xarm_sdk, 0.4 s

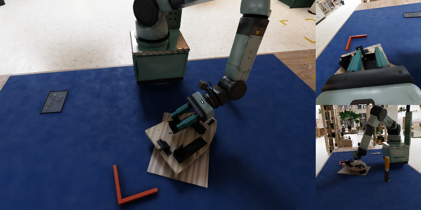R 406 4 142, 21 -88 -42, -97 -25 2, 39. Camera 740 -129 633, -65 12 -75, 16 99 2
arm.set_servo_cartesian([405.6, 4.1, 141.9, 177.3, -65.2, -73.3])
arm.set_gripper_position(352)

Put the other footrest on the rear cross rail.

arm.set_servo_cartesian([390.4, -43.0, 120.1, 176.9, -79.3, -61.6])
arm.set_gripper_position(263)
